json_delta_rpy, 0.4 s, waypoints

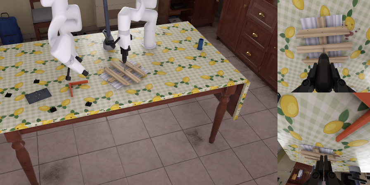R 461 -273 879, -11 57 -82, -88 -43 -18, 2. L 396 19 953, 0 1 -100, -94 -35 0, 31. Camera 1942 -414 1961, -72 25 -65, 31 95 3

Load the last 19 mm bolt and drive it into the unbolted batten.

{"right": {"position": {"x": -8.1, "y": 55.3, "z": 5.0}, "rotation": {"roll": 0.6, "pitch": 11.0, "yaw": -8.4}, "grip": 0.00}, "left": {"position": {"x": -2.0, "y": 0.2, "z": -5.6}, "rotation": {"roll": -1.0, "pitch": -0.2, "yaw": -0.2}, "grip": 0.00}}
